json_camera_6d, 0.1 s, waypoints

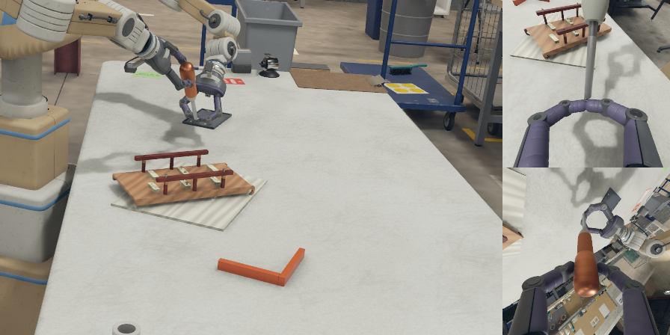R -153 -221 1960, 50 31 81, -19 -87 45, 29, tips 0 -24 145, 0 22 146. L -142 -119 2127, -26 85 -46, -96 -25 8, 0, tips 0 6 129, 0 -6 129. Base. Camera 739, 9 -93 -36
{"right": {"position": [-0.153, -0.221, 1.960], "rotation": [-0.844, 0.383, 0.375, -0.193, -0.870, 0.454], "gripper": 0.029, "thumb": [0.000, -0.024, 0.145], "index": [0.000, 0.022, 0.146]}, "left": {"position": [-0.142, -0.119, 2.127], "rotation": [0.053, -0.467, -0.883, -0.964, -0.254, 0.076], "gripper": 0.000, "thumb": [0.000, 0.006, 0.129], "index": [0.000, -0.006, 0.129]}, "base": [0.000, 0.000, 0.000]}

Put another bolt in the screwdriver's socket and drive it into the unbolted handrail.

{"right": {"position": [-0.153, -0.222, 1.959], "rotation": [-0.844, 0.383, 0.376, -0.193, -0.871, 0.453], "gripper": 0.015, "thumb": [0.000, 0.000, 0.135], "index": [0.000, -0.011, 0.129]}, "left": {"position": [-0.141, -0.119, 2.126], "rotation": [-0.006, -0.474, -0.880, -0.965, -0.227, 0.129], "gripper": 0.000, "thumb": [0.000, 0.005, 0.128], "index": [0.000, -0.002, 0.127]}, "base": [0.000, 0.000, 0.000]}
